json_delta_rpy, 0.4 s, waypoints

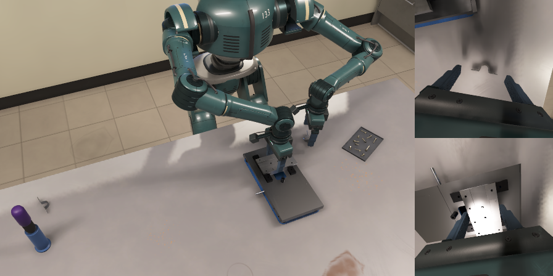R 450 -25 65, 0 1 -100, -100 0 0, 67. L 366 166 50, -1 -1 -100, -92 39 0, 98. Base. Camera 1117 -523 1091, -62 23 -75, 36 93 0

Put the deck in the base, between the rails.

{"right": {"rotation": {"roll": 0.1, "pitch": -0.1, "yaw": 0.0}, "grip": 0.73}, "left": {"position": {"x": -0.2, "y": 0.0, "z": 0.4}}, "base": {"forward": -0.1, "left": 0.2, "turn_left": 0.0}}
